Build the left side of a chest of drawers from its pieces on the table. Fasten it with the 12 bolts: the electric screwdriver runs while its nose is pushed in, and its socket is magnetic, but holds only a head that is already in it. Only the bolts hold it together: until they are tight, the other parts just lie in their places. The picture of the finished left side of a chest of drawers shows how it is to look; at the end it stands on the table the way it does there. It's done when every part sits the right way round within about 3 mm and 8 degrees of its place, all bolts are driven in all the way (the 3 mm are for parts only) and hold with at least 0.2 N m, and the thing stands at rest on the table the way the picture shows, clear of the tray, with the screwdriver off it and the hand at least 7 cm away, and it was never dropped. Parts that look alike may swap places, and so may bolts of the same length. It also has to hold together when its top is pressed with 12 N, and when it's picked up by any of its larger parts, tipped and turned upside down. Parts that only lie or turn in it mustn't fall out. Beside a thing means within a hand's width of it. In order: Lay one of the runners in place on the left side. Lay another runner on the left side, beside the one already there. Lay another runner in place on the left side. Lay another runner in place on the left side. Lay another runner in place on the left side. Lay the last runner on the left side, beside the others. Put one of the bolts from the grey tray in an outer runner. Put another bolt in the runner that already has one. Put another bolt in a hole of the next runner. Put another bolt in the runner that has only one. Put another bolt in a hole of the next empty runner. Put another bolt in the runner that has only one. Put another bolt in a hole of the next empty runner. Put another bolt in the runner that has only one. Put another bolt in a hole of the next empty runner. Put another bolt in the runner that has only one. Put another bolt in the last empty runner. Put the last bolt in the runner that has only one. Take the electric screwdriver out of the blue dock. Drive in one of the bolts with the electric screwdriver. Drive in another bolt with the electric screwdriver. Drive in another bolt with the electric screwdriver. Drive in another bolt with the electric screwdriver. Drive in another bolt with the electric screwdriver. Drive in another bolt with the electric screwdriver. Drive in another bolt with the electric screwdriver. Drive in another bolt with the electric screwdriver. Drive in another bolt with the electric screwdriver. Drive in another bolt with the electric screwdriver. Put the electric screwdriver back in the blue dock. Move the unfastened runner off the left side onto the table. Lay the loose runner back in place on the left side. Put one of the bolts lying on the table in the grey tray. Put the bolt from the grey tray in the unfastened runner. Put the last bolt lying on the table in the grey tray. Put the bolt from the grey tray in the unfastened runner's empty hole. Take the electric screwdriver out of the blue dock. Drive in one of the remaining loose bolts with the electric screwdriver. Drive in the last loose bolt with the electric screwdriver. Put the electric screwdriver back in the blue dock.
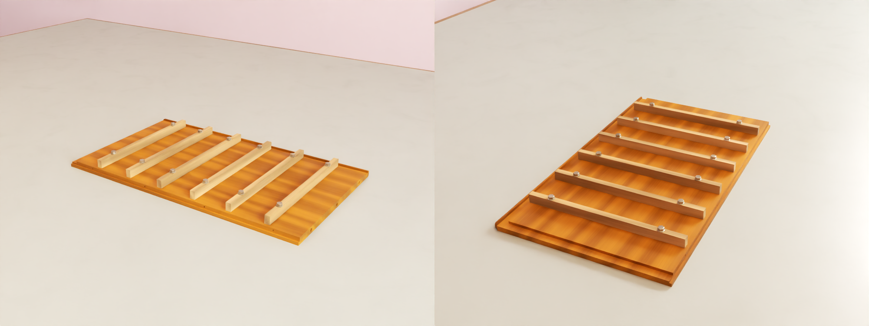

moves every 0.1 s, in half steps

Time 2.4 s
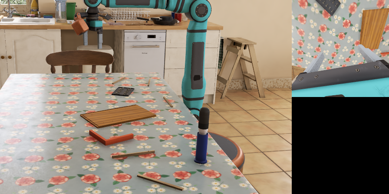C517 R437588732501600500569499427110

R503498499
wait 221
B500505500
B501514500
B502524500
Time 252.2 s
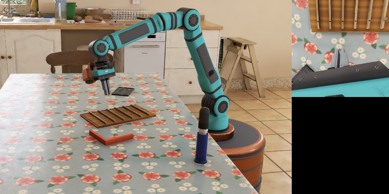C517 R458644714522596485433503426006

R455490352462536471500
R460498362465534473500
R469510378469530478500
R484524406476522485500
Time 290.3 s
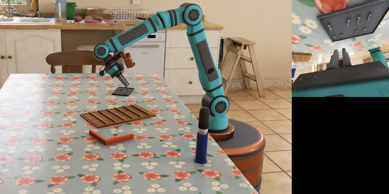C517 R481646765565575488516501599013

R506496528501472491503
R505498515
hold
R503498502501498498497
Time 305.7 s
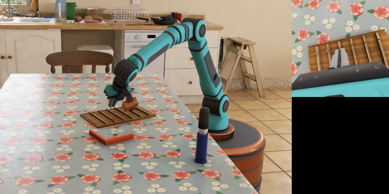C517 R465648684470584545583499556006

R491506511
R489508514
R489508514
R490510512
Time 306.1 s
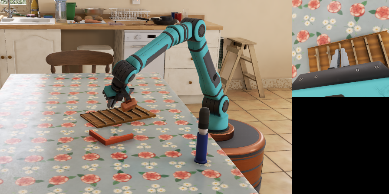C517 R463650686470584545583499556006

R492508512
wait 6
R500498500
hold
hold
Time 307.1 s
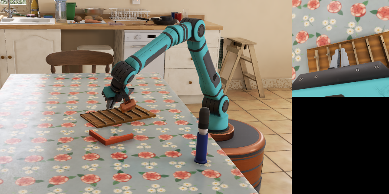C517 R462651687470584545583499556006

R502496501
R502496501
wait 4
R502502501
R502506501
R502508501
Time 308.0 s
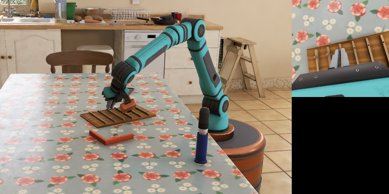C517 R462651687470584545583499556006

hold
hold
R501498503
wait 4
R499500502
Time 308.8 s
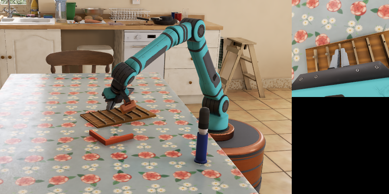C517 R462652687470584545583499556006

hold
R499500502500500500506
hold
hold
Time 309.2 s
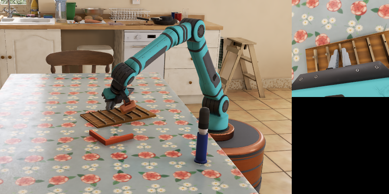C517 R462653687470584545583499556012

hold
hold
hold
hold
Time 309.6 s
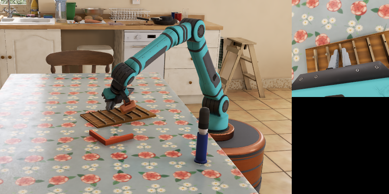C517 R462653687470584545583499556012

hold
hold
hold
hold
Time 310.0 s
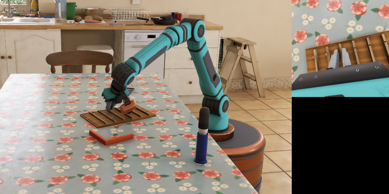C517 R462653687470584545583499556012

hold
hold
hold
hold
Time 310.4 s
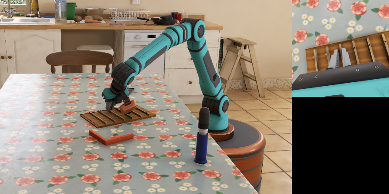C517 R462653687470584545583499556012

hold
hold
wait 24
R501484503
R501464506498500499500
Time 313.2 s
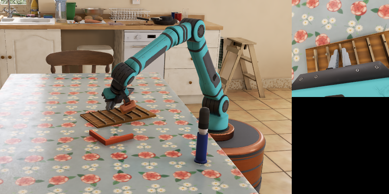C517 R462652687470584545583499556012

R502452527490494494500
R504450557481486485500
R505466591469478475500
R507480614461474468500
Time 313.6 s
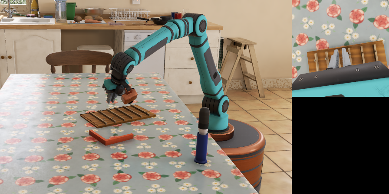C517 R463646695474590534578499562012

R509496627456472462500
R513502632456470457500
R513502635457468456500
R515500636460468455500
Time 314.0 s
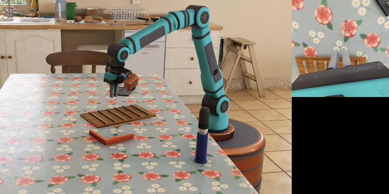C517 R465646716492599508567499574012

R515500638462468452500
R518498638465470451500
R519498641467470448500
R521498642470470447500
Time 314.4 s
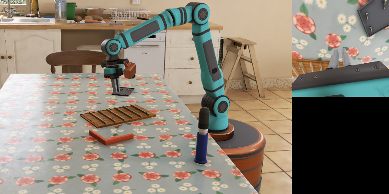C517 R468647737518598489553500585012

R519496643471468446500
R520496646474468445500
R518496642478468445500
R516496634481470448500
